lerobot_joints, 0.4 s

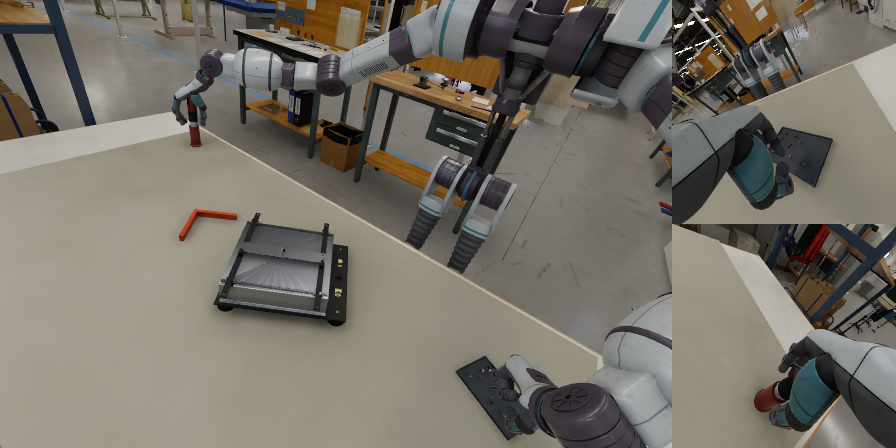R joints 7 55 34 53 38 -58 7, 375 -1036 108, -5 6 -100, 57 -81 -8, 58, tips 21 18 153, 34 96 154, 9 96 154. L joints 74 42 -95 65 113 -91 -135, 602 329 54, -5 -2 -100, 89 44 -6, 2, tips 24 -42 133, 27 -75 135, 9 -54 93. Torso joints 566. Base. Camera 1074 167 652, -68 -42 -60, -61 78 15
{"right_j1.pos": 6.9, "right_j2.pos": 55.1, "right_j3.pos": 34.4, "right_j4.pos": 52.7, "right_j5.pos": 38.4, "right_j6.pos": -58.4, "right_j7.pos": 6.6, "right_grip.pos": 49, "right_thumb_x.pos": 21.0, "right_thumb_y.pos": 17.7, "right_thumb_z.pos": 152.8, "right_index_x.pos": 33.8, "right_index_y.pos": 96.2, "right_index_z.pos": 154.4, "right_middle_x.pos": 9.2, "right_middle_y.pos": 96.1, "right_middle_z.pos": 153.9, "left_j1.pos": 74.0, "left_j2.pos": 42.0, "left_j3.pos": -94.8, "left_j4.pos": 65.0, "left_j5.pos": 112.6, "left_j6.pos": -91.5, "left_j7.pos": -134.7, "left_grip.pos": 2, "left_thumb_x.pos": 23.9, "left_thumb_y.pos": -42.0, "left_thumb_z.pos": 133.3, "left_index_x.pos": 26.8, "left_index_y.pos": -74.6, "left_index_z.pos": 135.2, "left_middle_x.pos": 8.6, "left_middle_y.pos": -54.0, "left_middle_z.pos": 92.6, "t1.pos": 566.1, "forward.pos": 0.0, "left.pos": 0.0, "turn_left.pos": 0.0}

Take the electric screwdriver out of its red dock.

{"right_j1.pos": 6.6, "right_j2.pos": 55.2, "right_j3.pos": 34.7, "right_j4.pos": 53.1, "right_j5.pos": 38.5, "right_j6.pos": -58.8, "right_j7.pos": 6.8, "right_grip.pos": 51, "right_thumb_x.pos": 21.0, "right_thumb_y.pos": 17.4, "right_thumb_z.pos": 153.3, "right_index_x.pos": 33.9, "right_index_y.pos": 98.7, "right_index_z.pos": 154.9, "right_middle_x.pos": 9.5, "right_middle_y.pos": 98.4, "right_middle_z.pos": 154.7, "left_j1.pos": 74.0, "left_j2.pos": 42.0, "left_j3.pos": -94.8, "left_j4.pos": 65.0, "left_j5.pos": 112.6, "left_j6.pos": -91.5, "left_j7.pos": -134.8, "left_grip.pos": 2, "left_thumb_x.pos": 24.0, "left_thumb_y.pos": -41.7, "left_thumb_z.pos": 133.3, "left_index_x.pos": 26.4, "left_index_y.pos": -74.6, "left_index_z.pos": 135.1, "left_middle_x.pos": 8.6, "left_middle_y.pos": -53.9, "left_middle_z.pos": 92.7, "t1.pos": 566.0, "forward.pos": 0.1, "left.pos": -0.1, "turn_left.pos": 0.0}
